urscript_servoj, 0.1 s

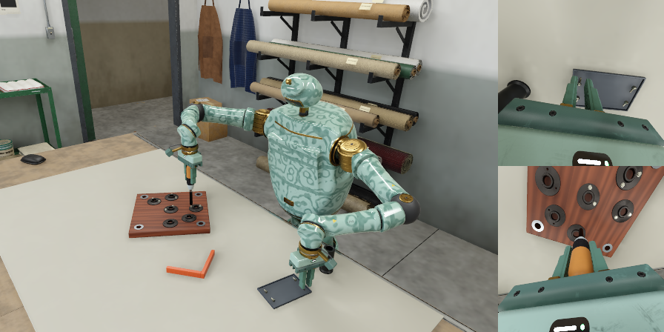R joints 111 52 -93 108 131 -111 92, 503 -246 161, 0 0 -100, 0 -100 0, 31. L joints 82 69 -80 106 110 -98 140, 478 377 35, 0 0 -100, 96 -28 0, 15. Torso joints 219. Base. Camera 1249 939 863, -61 -68 -42, -75 66 4
servoj([1.9350, 0.9058, -1.6235, 1.8913, 2.2878, -1.9394, 1.6137]) # right
rq_move(183) # right
servoj([1.4251, 1.2108, -1.3976, 1.8495, 1.9138, -1.7128, 2.4481]) # left
rq_move(221) # left
set_torso([0.219])
set_base([0.000, 0.000, 0.0000])

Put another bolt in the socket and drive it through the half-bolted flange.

servoj([1.9358, 0.9098, -1.6234, 1.9069, 2.2838, -1.9340, 1.6220]) # right
rq_move(254) # right
